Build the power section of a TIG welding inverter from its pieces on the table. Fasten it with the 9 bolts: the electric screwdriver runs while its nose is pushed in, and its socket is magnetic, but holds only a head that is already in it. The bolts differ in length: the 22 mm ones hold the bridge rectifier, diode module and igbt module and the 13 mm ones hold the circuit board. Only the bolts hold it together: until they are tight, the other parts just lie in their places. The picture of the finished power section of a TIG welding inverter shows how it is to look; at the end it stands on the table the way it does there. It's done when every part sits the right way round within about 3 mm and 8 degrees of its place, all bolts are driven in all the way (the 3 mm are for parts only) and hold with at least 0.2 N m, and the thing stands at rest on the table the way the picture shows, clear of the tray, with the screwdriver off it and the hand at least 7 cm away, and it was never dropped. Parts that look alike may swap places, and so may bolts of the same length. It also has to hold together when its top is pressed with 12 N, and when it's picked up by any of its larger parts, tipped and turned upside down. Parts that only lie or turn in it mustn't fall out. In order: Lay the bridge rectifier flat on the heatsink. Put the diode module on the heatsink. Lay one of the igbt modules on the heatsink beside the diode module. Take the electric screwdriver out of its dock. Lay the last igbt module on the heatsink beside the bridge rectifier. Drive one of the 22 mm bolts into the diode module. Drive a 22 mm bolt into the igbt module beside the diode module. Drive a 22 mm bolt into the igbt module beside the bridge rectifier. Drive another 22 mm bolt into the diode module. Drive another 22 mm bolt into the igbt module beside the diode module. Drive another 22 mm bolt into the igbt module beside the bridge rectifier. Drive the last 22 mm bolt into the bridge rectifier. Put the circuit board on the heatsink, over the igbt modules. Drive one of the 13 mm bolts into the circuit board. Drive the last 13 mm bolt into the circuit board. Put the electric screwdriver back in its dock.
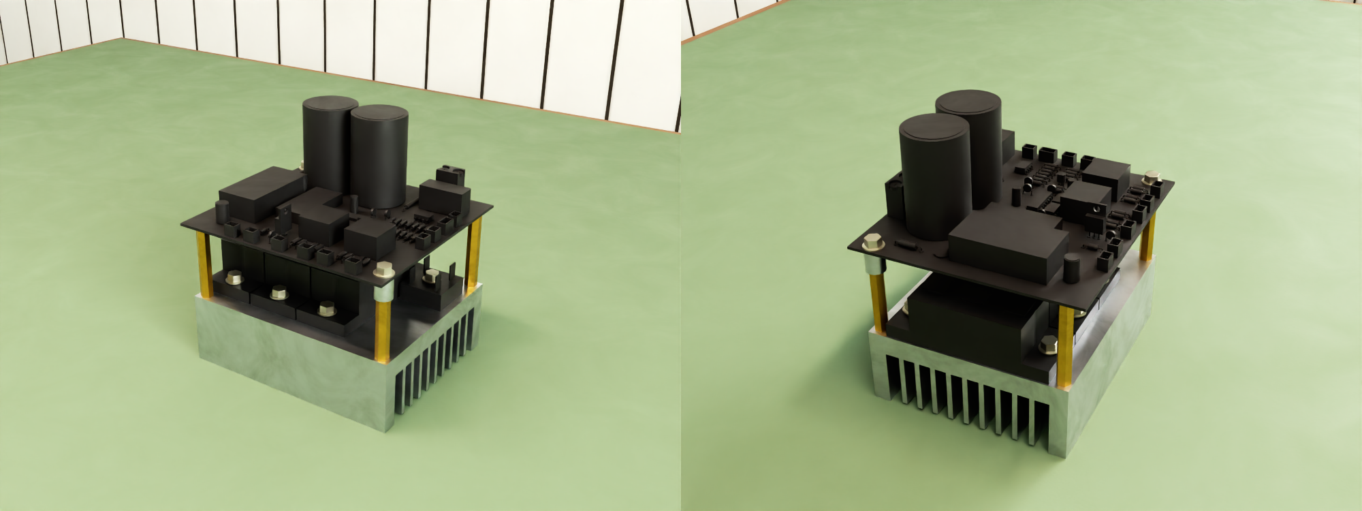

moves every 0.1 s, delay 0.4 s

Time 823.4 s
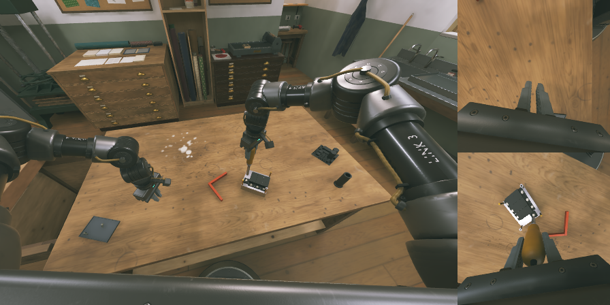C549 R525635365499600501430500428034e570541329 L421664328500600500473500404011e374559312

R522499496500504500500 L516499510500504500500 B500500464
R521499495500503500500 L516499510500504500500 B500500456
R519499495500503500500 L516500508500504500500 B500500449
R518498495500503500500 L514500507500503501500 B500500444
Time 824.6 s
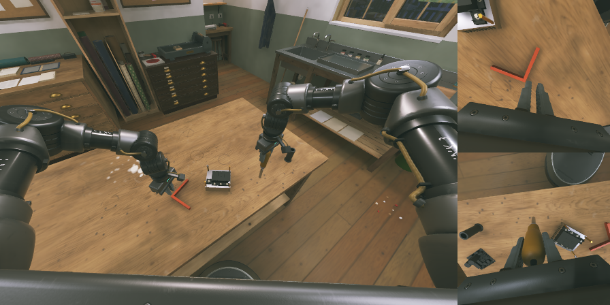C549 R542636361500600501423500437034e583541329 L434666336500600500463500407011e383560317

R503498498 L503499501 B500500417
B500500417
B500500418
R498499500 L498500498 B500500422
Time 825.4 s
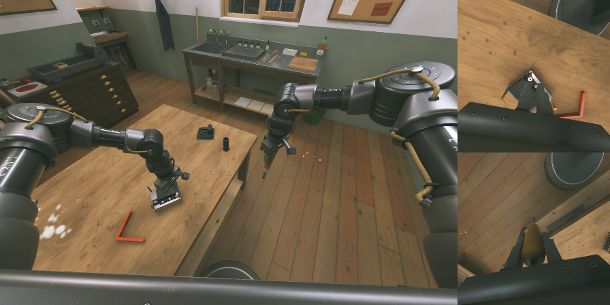C549 R546636359499600501421500439034e587541328 L437665338500600500460500408011e386561319

R487499503500498500500 L490500494500498499500 B500500444
R485499503500497500500 L488500493500497499500 B500500450
R485498504501497500500 L487500492500497500500 B500500456
R484498504501497500500 L487500492500497500500 B500500463
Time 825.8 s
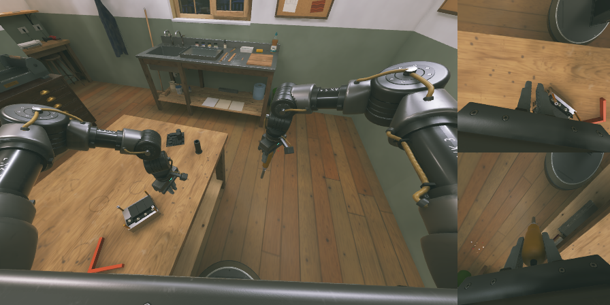C549 R543636360499600501422500437034e586541328 L435665337500600500462500408011e386561319

R484499504500497500500 L487500492500497500500 B500500471
R482499504500496500500 L486500491500496500500 B500500479
R480499504500496499500 L484500490500496500500 B500500487
R478499503500496499500e478498502 L484500489500496500500 B501500494
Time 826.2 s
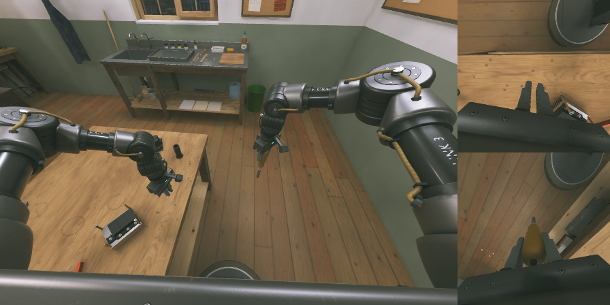C549 R538635362499600501424500435034e583541328 L431665334500600500465500406011e382561317

R480499503500497500500 L484500489500496500500e487497490 B505500499
R484498503500497500500 L488500491500497500500 B513500500
R490499503 L492500496 B522500500
R496502504500499500500 L498502500500499500500 B531500500
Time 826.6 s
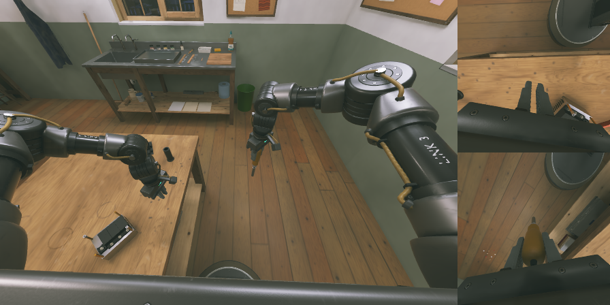C549 R531636364499600501428500431034e576542328 L425665331500600500470500405011e378560315

B539500500
B547500500
L500500501 B553500500
B559500500
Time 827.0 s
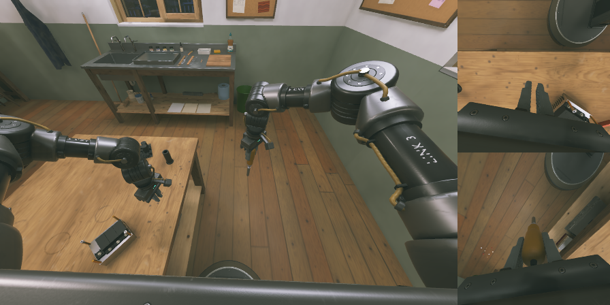C549 R525636365500600501430501429034e570542328 L421666328500600501473501404011e375560312

B563500500
B565500499
B566500499
B567500499
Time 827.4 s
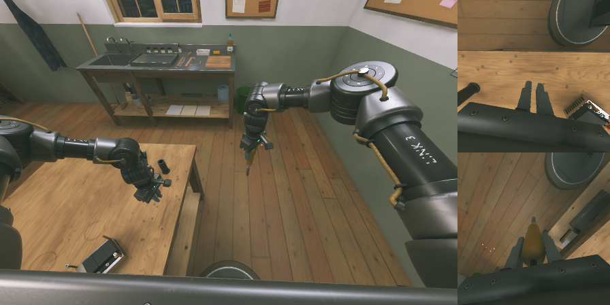C549 R525636365499600501430501428034e570542326 L421666328500600501474501403011e374560309

B566500500
B562500500
B559500499
B552500499
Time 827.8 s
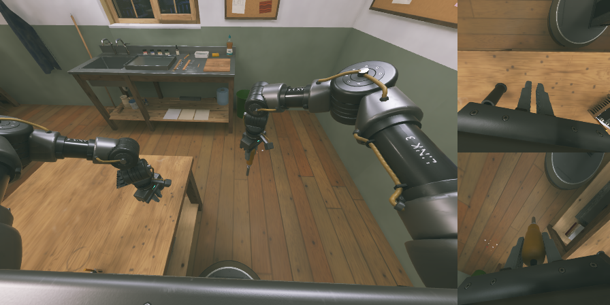C549 R525636365499600501430500428034e570542325 L421666328500600500474501403011e374560308

B548500500
B540500500
B531500500
B523500500
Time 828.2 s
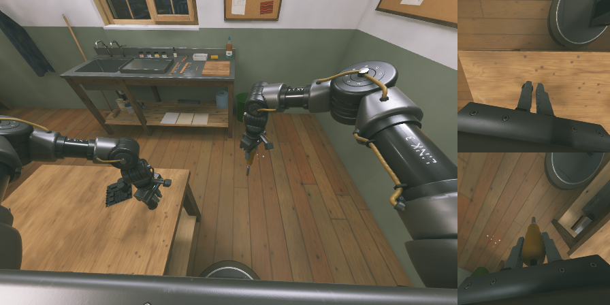C549 R525636364499600501430500428034e570542325 L421666327500600500474500403011e374560308

B514500500
hold
hold
hold
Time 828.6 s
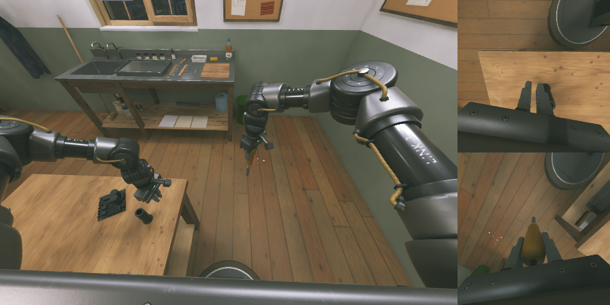C549 R525636364499600501430500428034e570542326 L421666327500600500474500403011e374560310

hold
hold
hold
hold
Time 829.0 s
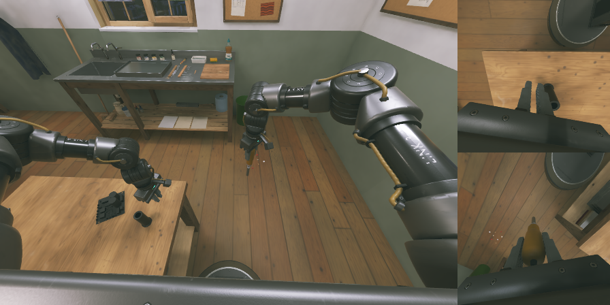C549 R525636365499600501430500428034e570542329 L421666328500600500474500403011e374560312

hold
hold
hold
hold
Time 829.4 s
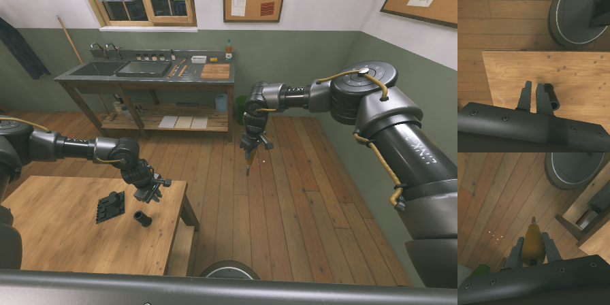C549 R525636365499600501430500428034e570542328 L421666327500600500474500403011e374560311

hold
hold
hold
hold
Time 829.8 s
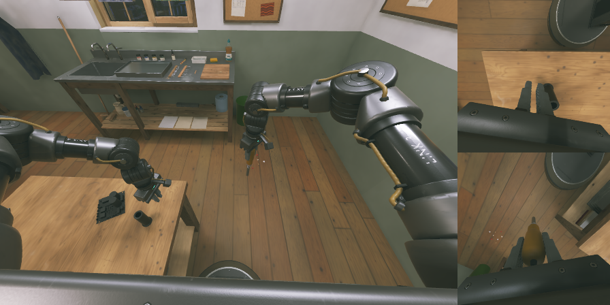C549 R525636365499600501430500428034e570542329 L421666328500600501474501403011e374560312

hold
hold
hold
hold
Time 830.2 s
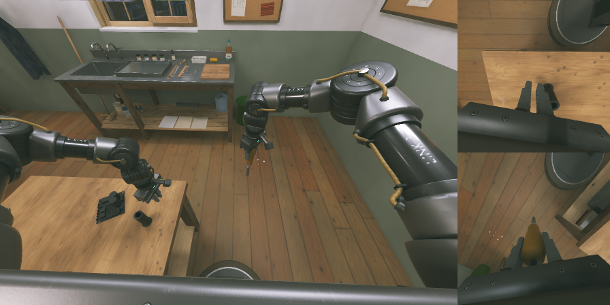C549 R525636365499600501430500428034e570542329 L421666328500600501474501403011e374560312

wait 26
L500500500500500500540
L496501500500497500540
L491503501500492500540
L482505503500484500532
L473507505500475500500
L463509507500467500500
L458511509500463500500
